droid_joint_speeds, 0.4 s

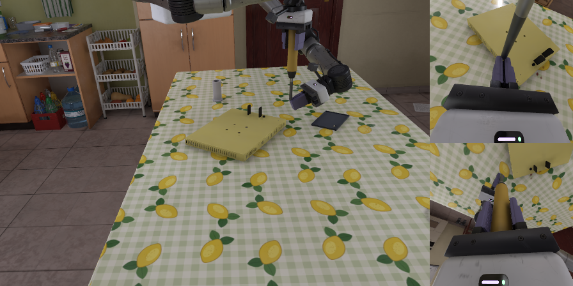R joints 82 -2 -80 68 78 -97 -43, 556 101 321, 0 -1 -100, -93 -38 0, 31. L joints 42 22 -45 55 111 -83 -97, 560 118 121, -25 -88 -40, -96 27 0, 2. Torso joints 416. Base. Camera 1439 -606 571, -80 38 -47, 45 89 -6

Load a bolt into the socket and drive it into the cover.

[0.00, 0.00, 0.00, 0.00, 0.00, 0.00, 0.00, 1.00, 0.00, 0.00, 0.00, 0.00, 0.00, 0.00, 0.00, 0.82, 0.000, 0.000, 0.000, 0.000]
